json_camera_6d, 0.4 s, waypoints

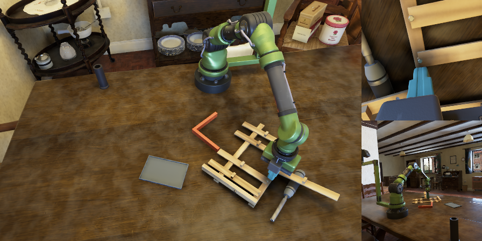R 298 175 802, 4 67 75, -76 -47 45, 0. Camera 1508, -4 -67 -74
{"arm": {"position": [0.298, 0.175, 0.802], "rotation": [-0.649, 0.583, -0.489, -0.760, -0.466, 0.453], "gripper": 0.000}}

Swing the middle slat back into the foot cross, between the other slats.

{"arm": {"position": [0.297, 0.159, 0.783], "rotation": [-0.649, 0.583, -0.489, -0.760, -0.465, 0.454], "gripper": 0.000}}
